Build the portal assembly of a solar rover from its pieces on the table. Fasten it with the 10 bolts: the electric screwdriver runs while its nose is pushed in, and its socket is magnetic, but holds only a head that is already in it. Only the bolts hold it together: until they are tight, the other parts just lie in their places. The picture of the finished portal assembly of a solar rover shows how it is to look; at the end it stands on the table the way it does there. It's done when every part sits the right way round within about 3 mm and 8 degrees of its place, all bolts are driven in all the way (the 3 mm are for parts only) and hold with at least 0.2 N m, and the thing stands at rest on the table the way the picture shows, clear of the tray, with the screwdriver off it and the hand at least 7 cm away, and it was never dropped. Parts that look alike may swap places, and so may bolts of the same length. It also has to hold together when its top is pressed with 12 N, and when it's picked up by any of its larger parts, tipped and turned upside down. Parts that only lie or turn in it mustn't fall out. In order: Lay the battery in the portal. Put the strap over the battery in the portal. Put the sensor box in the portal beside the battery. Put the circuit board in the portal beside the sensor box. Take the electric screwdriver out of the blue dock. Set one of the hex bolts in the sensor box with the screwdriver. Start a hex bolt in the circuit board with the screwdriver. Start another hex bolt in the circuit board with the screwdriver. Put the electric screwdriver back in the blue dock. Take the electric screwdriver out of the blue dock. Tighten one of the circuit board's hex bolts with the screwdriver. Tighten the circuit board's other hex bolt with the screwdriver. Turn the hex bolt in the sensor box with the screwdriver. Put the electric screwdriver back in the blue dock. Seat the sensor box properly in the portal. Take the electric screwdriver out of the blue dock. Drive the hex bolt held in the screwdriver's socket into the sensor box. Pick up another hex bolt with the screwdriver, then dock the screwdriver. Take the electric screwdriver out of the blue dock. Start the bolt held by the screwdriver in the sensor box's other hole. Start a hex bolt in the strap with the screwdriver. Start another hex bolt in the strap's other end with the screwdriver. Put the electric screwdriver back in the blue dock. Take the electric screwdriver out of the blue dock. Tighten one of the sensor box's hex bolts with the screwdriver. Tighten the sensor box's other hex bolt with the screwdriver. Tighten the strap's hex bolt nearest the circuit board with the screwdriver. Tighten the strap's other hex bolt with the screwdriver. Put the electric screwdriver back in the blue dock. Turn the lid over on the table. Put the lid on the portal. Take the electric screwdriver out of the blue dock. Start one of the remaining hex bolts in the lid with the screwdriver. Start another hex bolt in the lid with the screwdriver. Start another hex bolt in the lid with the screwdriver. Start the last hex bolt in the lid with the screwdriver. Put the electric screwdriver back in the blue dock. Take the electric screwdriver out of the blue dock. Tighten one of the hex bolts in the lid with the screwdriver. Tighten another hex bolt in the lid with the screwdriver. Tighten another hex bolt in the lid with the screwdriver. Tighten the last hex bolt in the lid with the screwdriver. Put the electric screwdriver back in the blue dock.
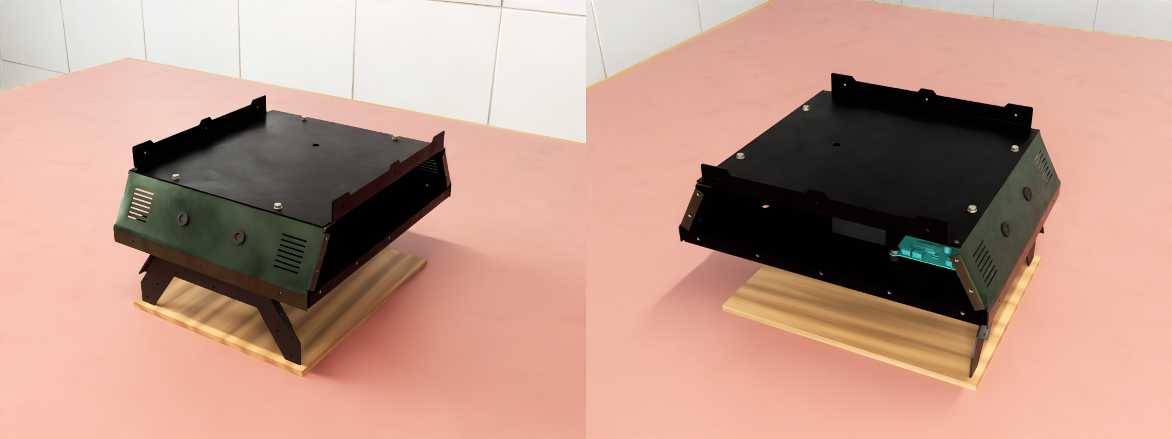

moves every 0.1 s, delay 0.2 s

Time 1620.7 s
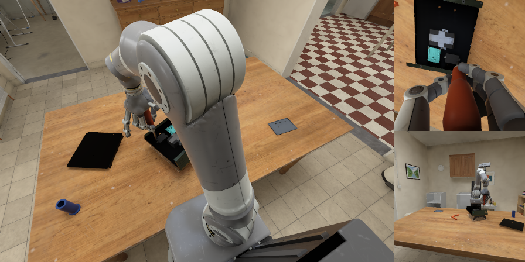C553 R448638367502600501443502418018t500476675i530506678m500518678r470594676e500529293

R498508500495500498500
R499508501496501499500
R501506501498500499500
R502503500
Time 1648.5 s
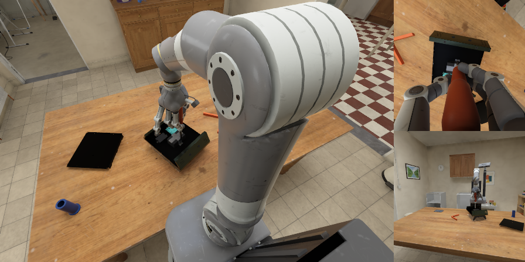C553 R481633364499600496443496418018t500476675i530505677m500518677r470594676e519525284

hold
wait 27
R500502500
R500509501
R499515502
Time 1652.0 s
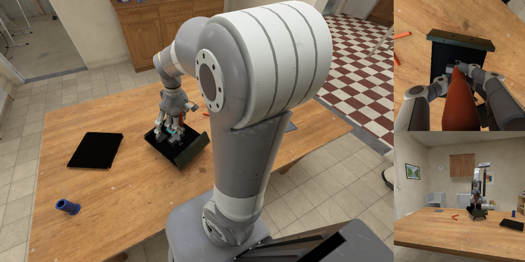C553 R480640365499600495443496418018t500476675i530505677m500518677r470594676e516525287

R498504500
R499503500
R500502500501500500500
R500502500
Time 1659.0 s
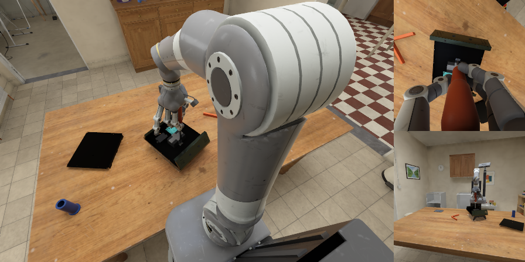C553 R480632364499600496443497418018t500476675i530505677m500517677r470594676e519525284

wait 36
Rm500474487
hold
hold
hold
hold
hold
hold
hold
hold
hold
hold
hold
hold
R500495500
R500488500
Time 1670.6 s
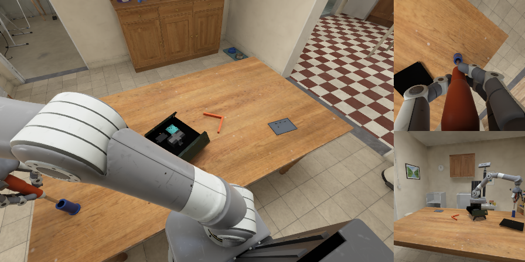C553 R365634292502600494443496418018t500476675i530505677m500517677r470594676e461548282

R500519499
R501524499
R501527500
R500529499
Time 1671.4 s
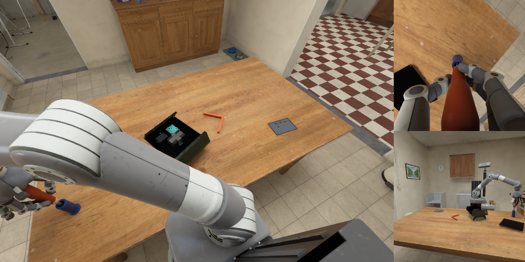C553 R365653292502600495443497418018t500476675i530505677m500517677r470594676e457552282

R499508500
R499508500t500520492i500491496m500478491
R500505500t500509497i500496498m500490497
Rt500499500i500501500m500501500
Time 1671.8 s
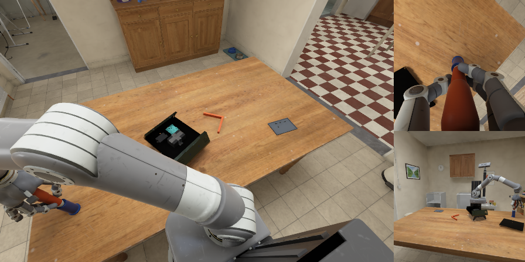C553 R365660292502600495443497418018t500476675i530505677m500517677r470594676e455554282

Rt500498500i500502500m500502500
Rt500497500i500503500m500503500
Rt500497500i500505500m500503500
Rt500489500i500518500m500511500r500512494
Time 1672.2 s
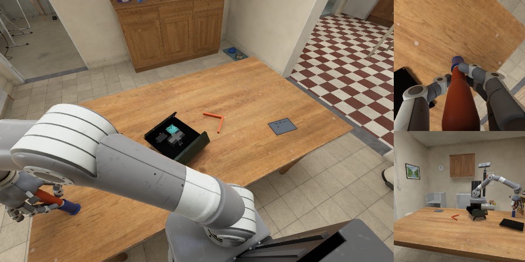C553 R365661292502600495443497418023t500474675i530506677m500520678r470594676e455555283

Rt500478500i500530500m500518500r500517491
Rt500482500i500531500r500521488
Rt500492500i500519500r500514491
Rt500501501i500507501r500512491
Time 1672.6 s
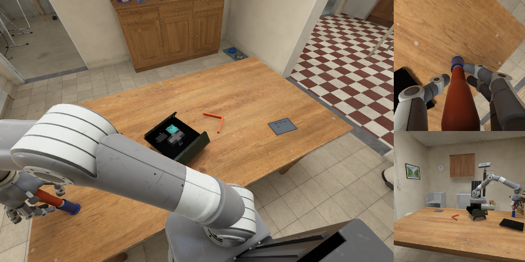C553 R365661292502600495443497418043t500464675i530522677m500530678r470604671e455555283

Rt500504501r500508493
Rr500506495
Ri500499500
Rr500502499
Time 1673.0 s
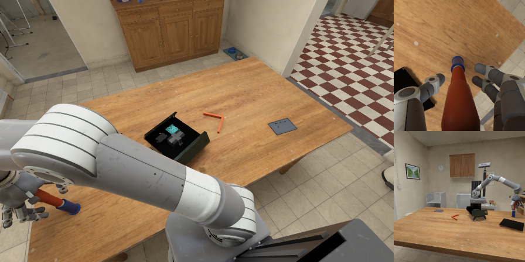C553 R365661292502600495443497418059t500457676i530540678m500539678r470621660e455555283

hold
hold
hold
hold
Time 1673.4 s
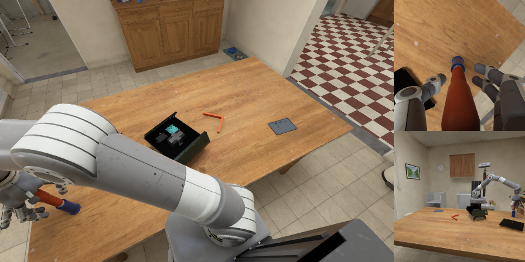C553 R365661292502600495443497418057t500459676i530540678m500539678r470625657e455555283

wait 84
R500497500
R499489501
R499478501
R499469501
R500462500
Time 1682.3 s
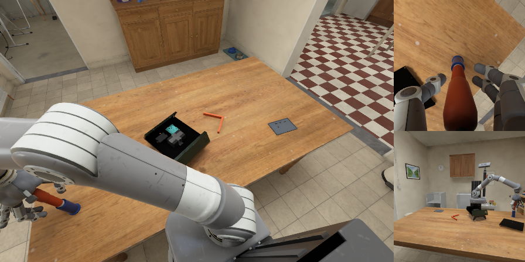C553 R365658292502600495443497418057t500459676i530540678m500539678r470625657e455554283

R500457500e509491495
R501457500
R500460499
R500468500
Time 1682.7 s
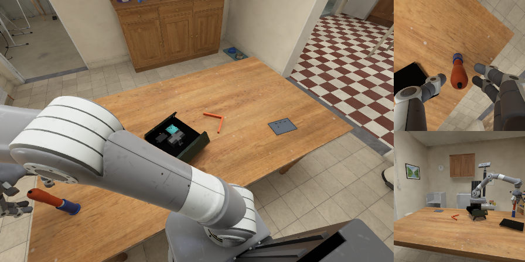C553 R364640292501600495443496418057t500459676i530540678m500539678r470625657e459550282

R500478501
R500488501
R500496501
hold
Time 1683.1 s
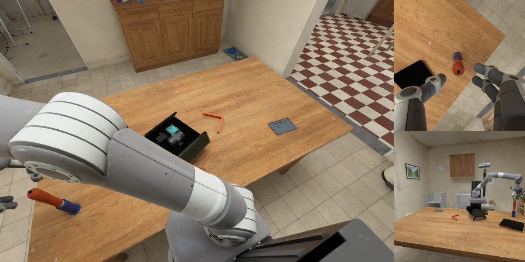C553 R364628292501600495443496418057t500459676i530540678m500539678r470625657e461548281

R500500500
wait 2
Rt500496501i500503501m500504501r500498501
Rt500483504i500515503m500515503r500489508
Rt500469505i500534504m500535504r500478515
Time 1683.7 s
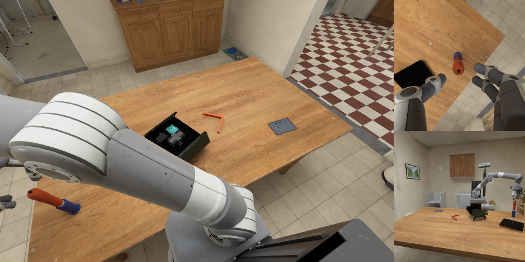C553 R365627292502600495443497418057t500458676i530540678m500539678r470624657e461548281

Rt500459500i500538500m500538501r500472517
Rt500466497i500533497m500534497r500477513
Ri500519496m500519496
Rt500488496i500510497
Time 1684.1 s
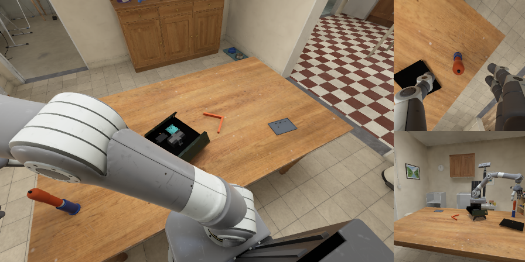C553 R365628292502600495443497418129t500424680i530576681m500577682r470599674e461548281

Rt500493498
Rt500496498
hold
hold
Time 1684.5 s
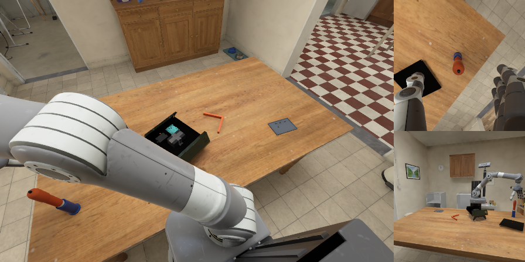C553 R365627292502600495443497418152t500407676i530591678m500590678r470591678e461548281

hold
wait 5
R500497502t500502501i500499501r500499500
R499492507500498500500t500507503i500496502m500497501r500496501
R497486514500496501500t500513505i500492503m500494502r500493502
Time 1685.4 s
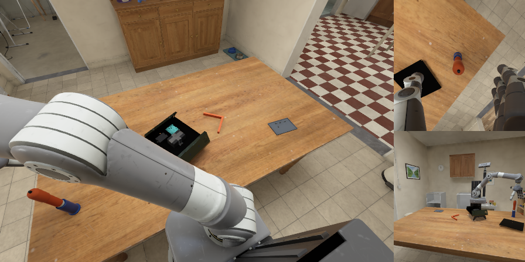C553 R365627292502600495443497418152t500407676i530591678m500590678r470591678e461548281

R495479521501495500500t500522507i500488504m500489504r500489504
R494477529501493500500t500521505i500489503m500489503r500490503
R494485537501492500500t500522504i500489502m500489503r500489503
R495496544501491500500t500517502i500492502m500492502r500492502
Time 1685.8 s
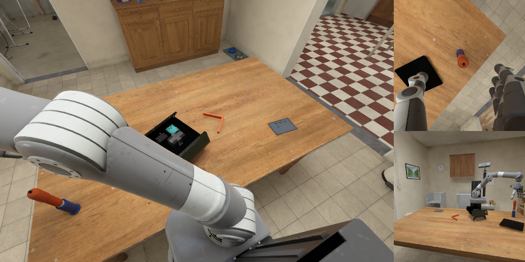C553 R363621298501600495448497415142t500419680i530583681m500584680r470584680e460550284

R495508546501490500500t500513500i500493501m500493501r500493501
R496518545501490501500t500509499i500495500m500494500r500495500
R498523545501491501500t500507498i500495499m500494499r500494499
R500524544501492501500t500504497i500495498m500496498r500495498
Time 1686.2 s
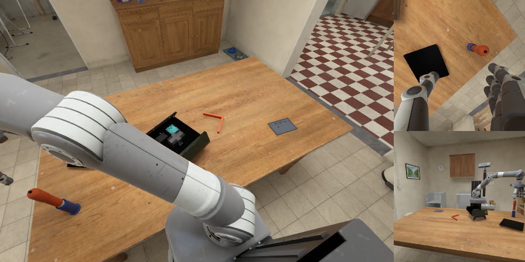C553 R361619316502600497460498408108t500441684i530572683m500572683r470572683e455556292

R501524543501492501500t500471493i500513495m500513495r500512495
R503525541501492501500
R505529539501492501500i500512497
R506533536500493500500
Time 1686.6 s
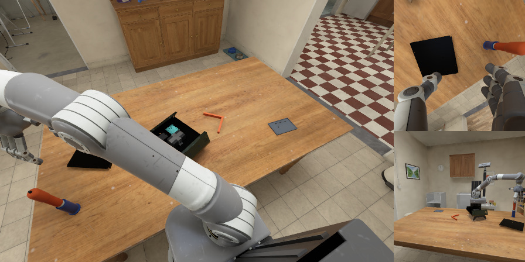C553 R361629336501600498473498404104t500442681i530569681m500569681r470569681e452563302

R507536532500494500500
R508538528501494501500t500498499
R509540525501495501500e501506511
R507541523501496501500
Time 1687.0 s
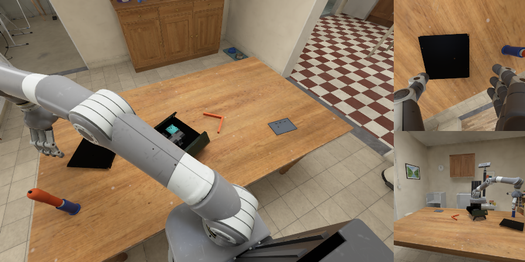C553 R363644352502600498484498401138t500419677i530580678m500580678r470580678e452569310

R505542522501497501500
R503538518500497501500
R502531512500498501500
R501525507
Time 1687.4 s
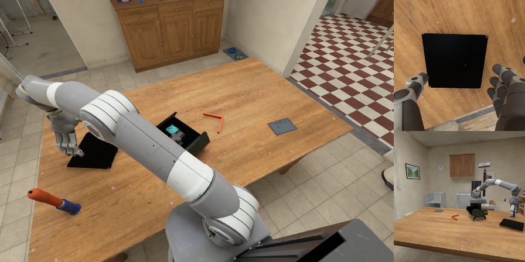C553 R366663362501600499491499400139t500418676i530580678m500581678r470580678e451575316

R500519502
R500514500
hold
R500500500
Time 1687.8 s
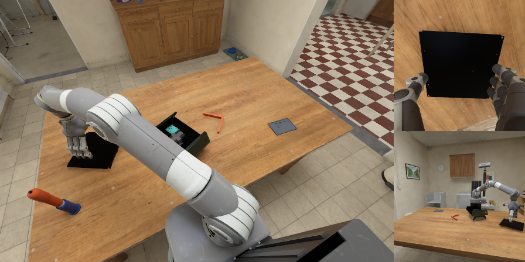C553 R367676366500600499493499400140t500418676i530580678m500581678r470580678e450581320

hold
hold
R500500500
hold
hold
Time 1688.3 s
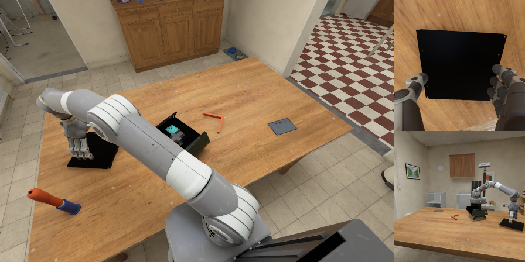C553 R367676366500600499493499400140t500418676i530580678m500581678r470580678e450580320

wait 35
R500503500500499500500
R499510499
R499516499
R499517499
R499514500
R500509499
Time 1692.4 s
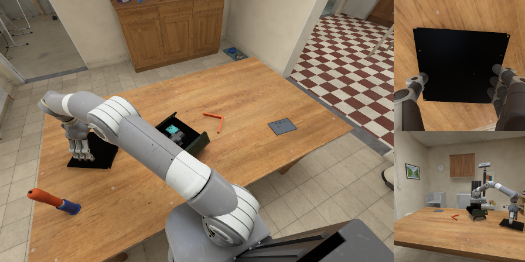C553 R366680366500600499494499400140t500418676i530580678m500581678r470580678e449582320

R500506499
R500504500
R500504500
hold
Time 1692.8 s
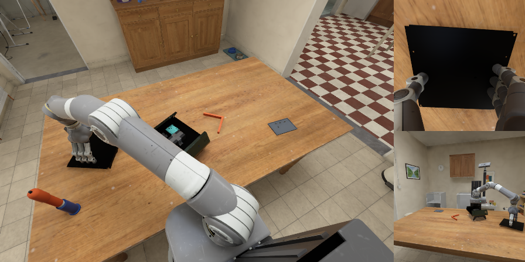C553 R366685365500600499494499400140t500418676i530580678m500581678r470580678e448585320

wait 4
R500501500
R500503500
R500504500
R500505500
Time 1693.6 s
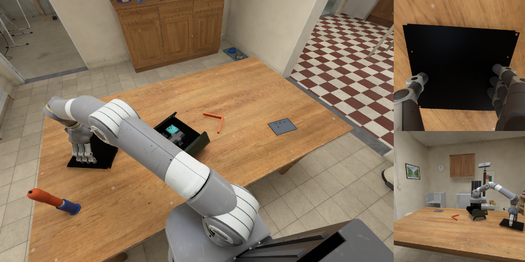C553 R366686365500600499494499400140t500418676i530580678m500581678r470580678e448585321

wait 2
R502505500500499500500
R505505501500497500500
R509505502500494500500
R512505502500492500500i500499500m500499500
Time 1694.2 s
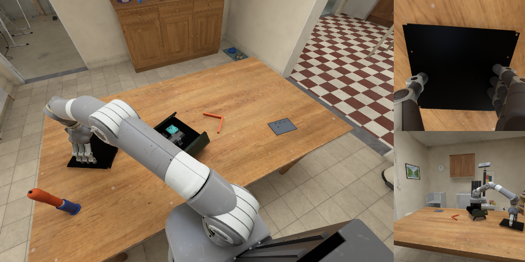C553 R366686365500600499494499400140t500417676i530581678m500581678r470580678e448585321

R512505502500491499500
R513506502500491499500i500498500
R513506502500491500500
R514506503500491500500
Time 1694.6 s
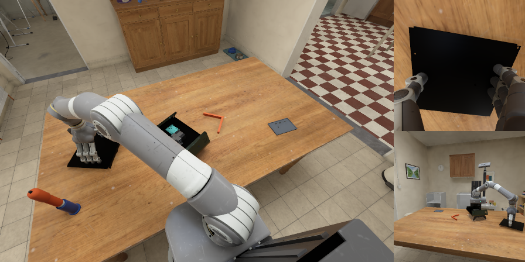C553 R370686366500600499505499400141t500417676i530582678m500581678r470581678e450581322

R513506502500491499500i500497501m500498501
R513506502500491499500
R512506503501492499500t500502501m500497501r500499501
R509506502501494499500t500503501i500497501
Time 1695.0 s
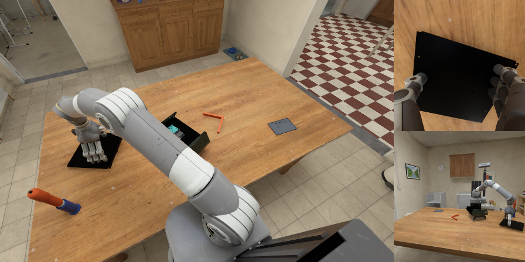C553 R375686367500600499519499402143t500416675i530582677m500582678r470581678e454577324

R505506501m500496501
Rt500503501i500497501r500498501
R503506501
Rt500504501r500497500
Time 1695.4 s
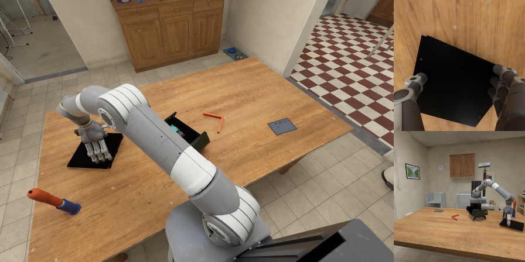C553 R378686367500600499527499404142t500416676i530581678m500581678r470582678e456575324

Ri500497501e507503511
R503505501
R503503501t500504501m500497501
R502499500500499500500t500504501
R501494500i500498501r500499501
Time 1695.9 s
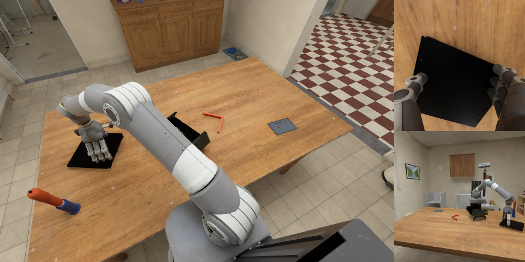C553 R378686367501600499527499404141t500417676i530580678m500581678r470580678e457575327

R500488500i500501500m500499500r500501500
R499482499t500499500m500502500
R499481500t500498500
R500484500i500501500
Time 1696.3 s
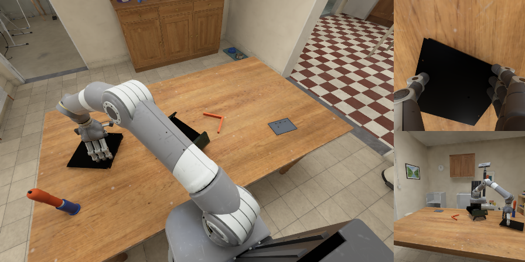C553 R379683367501600499528499404135t500420676i530579679m500578679r470579678e459574327

R500489500
R500495500
Rt500499500
hold
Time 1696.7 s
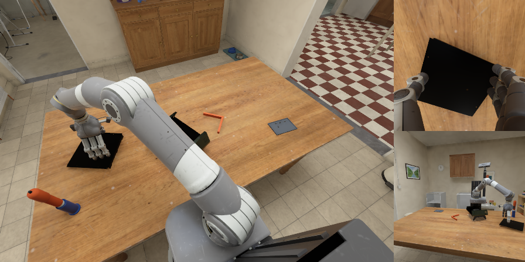C553 R379676367501600499528499404139t500418676i530580678m500580679r470580678e460571326

hold
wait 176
R500499500
R500494500500501500500
R499490500501503500500i500501500m500501500r500501500
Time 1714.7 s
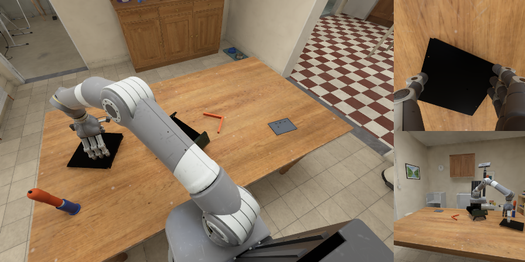C553 R379676367501600499528499404140t500417676i530580678m500581679r470580678e460571325

R496493498501508500500
R494499495501512499500t500499500i500501500r500502500
R493502494501515499500r500501500
R493502495501517499500t500499500i500501500m500501500r500501500
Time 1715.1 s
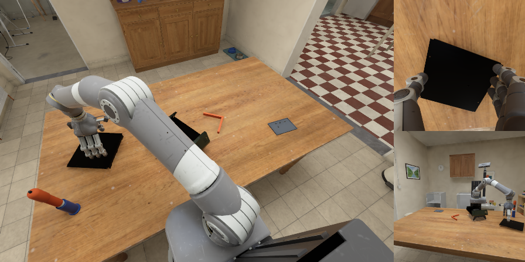C553 R377673366501600500520500402141t500417676i530581678m500581678r470581678e460570324

R493501494501517499500
R492502494501517499500t500499500i500502500m500501500r500501500
R491501493501517499500i500501500
R492501494501517499500t500498500i500501500m500501500r500501500
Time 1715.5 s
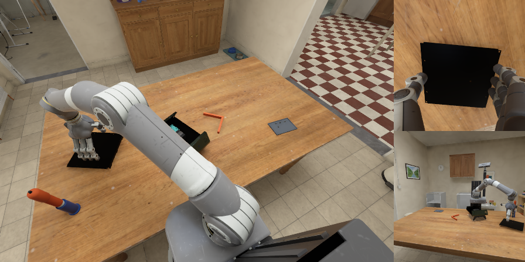C553 R374674364503600501494501400144t500415676i530582678m500583678r470583678e456572321

R493502495501517499500t500499500
R493502495501517499500t500499500i500501500m500501500r500501500
R492501495502517499500m500501500
R493501494502517499500t500499500i500501500m500501500r500501500
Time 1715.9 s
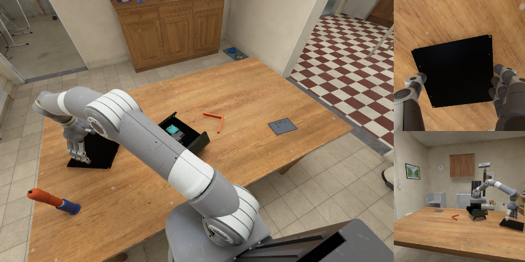C553 R370675361505600501467503406147t500414676i530584678m500584678r470584678e452575318

R493502493501517500500i500501500m500501500
R492501493501517500500t500499500i500501500m500501500r500501500
R492501494501517499500t500499500i500501500m500501500
R492502494501517499500t500499500i500501500m500501500r500502500
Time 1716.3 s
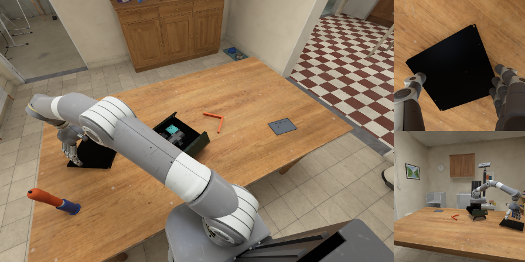C553 R367676359506600502443505418149t500413676i530585678m500585678r470585678e448578315

R492502495501517499500t500499500m500501500
R493502494501517499500t500499500i500501500m500501500
R493502493501517499500t500499500
R492502493501516499500t500499500i500501500m500501500r500501500
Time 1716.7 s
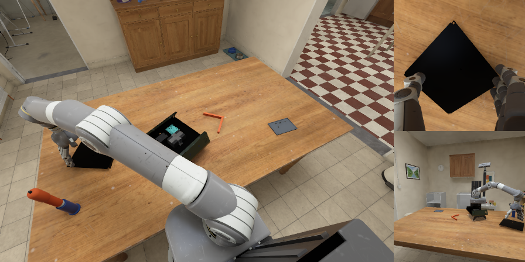C553 R363677356508600502423507437152t500411676i530587678m500587678r470587678e444584313

R492502495501516499500t500499500i500501500
R493503496501517499500t500499500i500501500m500501500
R492502495501517499500t500499500m500501500
R492501494501517499500t500499500i500501500m500501500r500501500
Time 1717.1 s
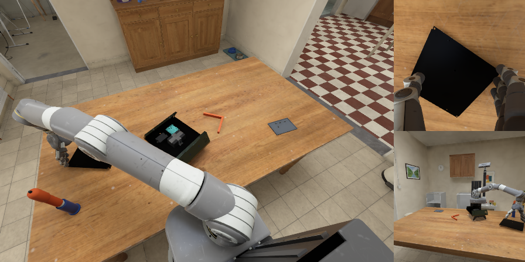C553 R360678354510599501409510459152t500410676i530588678m500588678r470588678e441590311

R493502495501517499500
R493502495501517500500t500499500i500501500m500501500r500501500
R493502494501516500500
R494502494501513499500
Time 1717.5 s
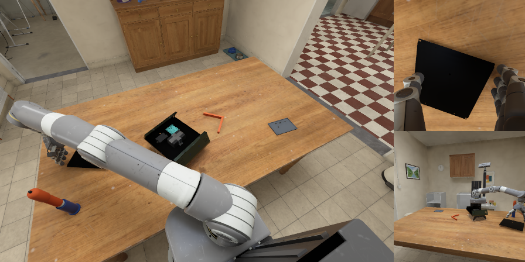C553 R356678352512599500402512485152t500408676i530590678m500590678r470590677e438599310

R497504496501509499500
R499506498500506500500
R500507500500503500500
R500509501500501500500
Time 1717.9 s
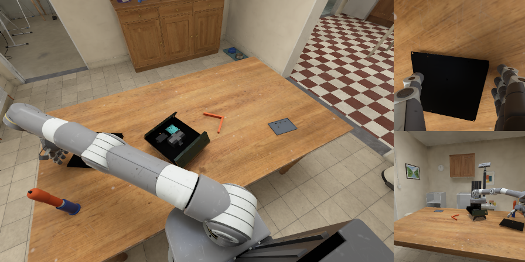C553 R354680350513599499401513504152t500408675i530590678m500590678r470590677e436607310

R500511501
R501510501
R501511501
R500509501
